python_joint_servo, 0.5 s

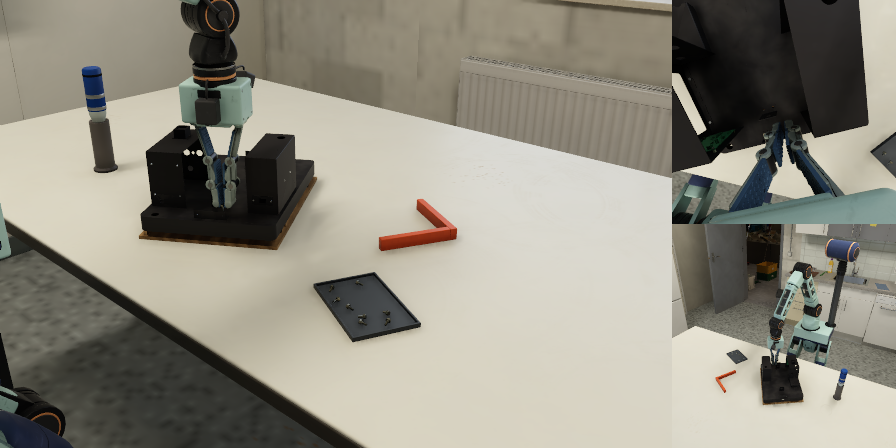R joints 13 27 0 118 0 35 -46, 441 -97 78, 0 0 -100, 54 -84 0, 6. Torso joints 308. Base. Camera -203 -953 514, 66 62 -42, 69 -73 0
arm.servo_j([0.234, 0.478, 0.003, 2.061, -0.004, 0.605, -0.804])
arm.gripper.move(0.006)
torso.move(0.308)
base.move(0.000, 0.000, 0.000)

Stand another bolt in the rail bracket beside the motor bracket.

arm.servo_j([0.233, 0.494, 0.001, 2.067, -0.006, 0.582, -0.803])
arm.gripper.move(0.000)
